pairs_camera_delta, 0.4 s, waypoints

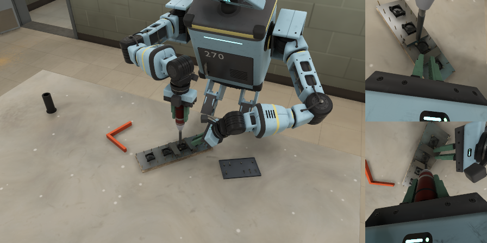R -9 -19 1157, 0 77 64, 91 26 -31, 36. L 52 80 1250, -66 36 66, 35 -64 69, 14. Base. Camera 921, 0 -77 -64

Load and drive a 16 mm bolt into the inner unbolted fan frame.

R: position x=+24 y=-33 z=+10 rotation rx=-2.9 ry=+6.1 rz=-3.9 grip=-10 | L: position x=+38 y=+10 z=-16 rotation rx=+13.4 ry=-5.7 rz=-30.4 grip=-4 | base forward=+0 left=+0 turn_left=+0.0
